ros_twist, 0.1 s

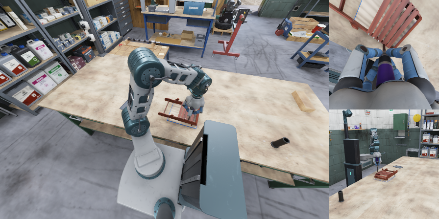R -105 -358 181, -1 -3 -100, -98 22 1, 20, tips 0 -20 156, 20 0 156, 0 19 156, -20 0 155. Base. Head -75 54. Camera -41 92 778, 15 -57 -81, -97 -26 0

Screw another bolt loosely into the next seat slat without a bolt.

twist: {linear: {x: 0.003, y: 0.005, z: -0.008}, angular: {x: 0.00, y: 0.00, z: 0.00}}
gripper: {position: 0.005}
thumb: {thumb_x: 0.000, thumb_y: 0.000, thumb_z: 0.000}
index: {index_x: 0.000, index_y: 0.000, index_z: 0.000}
middle: {middle_x: 0.000, middle_y: 0.000, middle_z: 0.000}
ring: {ring_x: 0.000, ring_y: 0.000, ring_z: -0.010}
cmd_vel: {linear: {x: 0.000, y: 0.000}, angular: {z: 0.00}}
head: {pan: 0.00, tilt: 0.00}
